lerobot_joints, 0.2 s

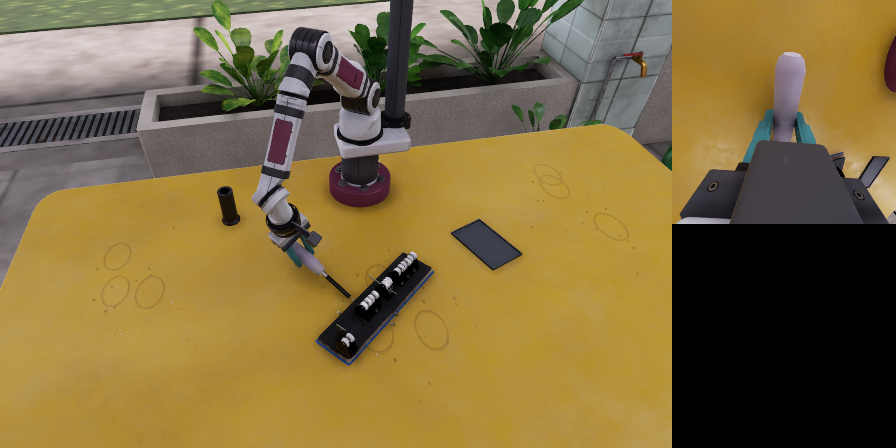R joints 37 43 103 -13 61 90, 276 -192 46, -22 22 -95, -53 79 31, 29. Camera 1053 -237 860, -73 11 -68, 18 98 -2
{"j1.pos": 36.7, "j2.pos": 42.7, "j3.pos": 102.6, "j4.pos": -13.4, "j5.pos": 61.4, "j6.pos": 89.5, "grip.pos": 37}

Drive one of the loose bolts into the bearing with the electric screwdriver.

{"j1.pos": 36.2, "j2.pos": 42.8, "j3.pos": 102.3, "j4.pos": -13.8, "j5.pos": 61.8, "j6.pos": 90.3, "grip.pos": 0}
